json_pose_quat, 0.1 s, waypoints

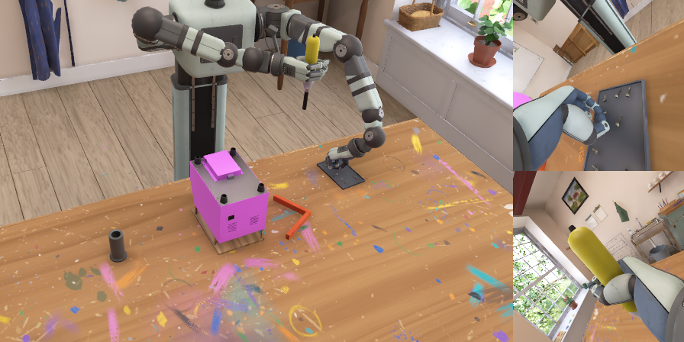R 551 152 480, 2 100 3, 100 -2 1, 0, tips 12 40 101, 18 41 104, 3 36 102, -9 34 98. L 469 300 11, -3 -5 -100, 59 80 -6, 0, tips 15 -34 89, 16 -45 91, 6 -37 54, -9 -35 48. Base. Camera 1753 -579 1218, -71 32 -63, 37 93 7
{"right": {"position": [0.551, 0.152, 0.480], "rotation": [0.500, -0.493, -0.491, -0.516], "gripper": 0.000, "thumb": [0.012, 0.040, 0.101], "index": [0.018, 0.041, 0.104], "middle": [0.003, 0.036, 0.102], "ring": [-0.009, 0.034, 0.098]}, "left": {"position": [0.469, 0.300, 0.011], "rotation": [0.004, -0.313, -0.949, 0.028], "gripper": 0.000, "thumb": [0.015, -0.034, 0.089], "index": [0.016, -0.045, 0.091], "middle": [0.006, -0.037, 0.054], "ring": [-0.009, -0.035, 0.048]}, "base": [0.000, 0.000, 0.000]}

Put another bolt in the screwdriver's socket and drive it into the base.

{"right": {"position": [0.551, 0.152, 0.481], "rotation": [0.497, -0.497, -0.491, -0.515], "thumb": [0.022, 0.061, 0.089], "index": [0.015, 0.015, 0.088], "middle": [0.005, 0.032, 0.100]}, "left": {"position": [0.469, 0.300, 0.027], "rotation": [0.005, -0.314, -0.949, 0.028], "thumb": [0.016, -0.039, 0.087], "index": [0.017, -0.040, 0.088], "middle": [0.006, -0.037, 0.055], "ring": [-0.009, -0.036, 0.047]}, "base": [0.000, 0.001, 0.000]}
